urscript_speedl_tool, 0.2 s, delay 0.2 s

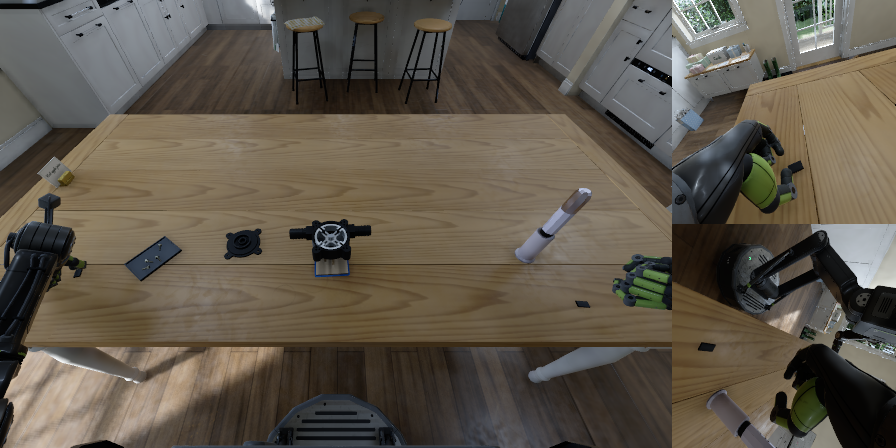R 531 454 262, -44 54 72, -70 30 -65, 10, tips 18 29 106, 18 65 108, 6 43 74, -10 41 66, -21 39 59. L -644 573 335, -10 94 33, 95 0 30, 10, tips 17 -29 107, 18 -65 108, 7 -43 74, -10 -41 66, -22 -39 59. Base. Head 0 50. Camera 602, 0 77 64, 100 0 0

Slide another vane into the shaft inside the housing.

speedl(in_tool([0.000, 0.000, 0.000, 0.00, 0.00, 0.00]), a=5) # right
rq_move(228) # right
set_thumb([0.000, 0.000, 0.000]) # right
set_index([0.000, 0.000, 0.000]) # right
set_middle([0.000, 0.000, 0.000]) # right
set_ring([0.000, 0.000, 0.000]) # right
set_little([0.000, 0.000, 0.000]) # right
speedl(in_tool([-0.012, 0.000, 0.051, 0.00, 0.00, 0.00]), a=5) # left
rq_move(228) # left
set_thumb([0.000, 0.000, 0.000]) # left
set_index([0.000, 0.000, 0.000]) # left
set_middle([0.000, 0.000, 0.000]) # left
set_ring([0.000, 0.000, 0.000]) # left
set_little([0.000, 0.000, 0.000]) # left
set_base([0.000, 0.000, 0.00])
set_head([0.00, 0.00])
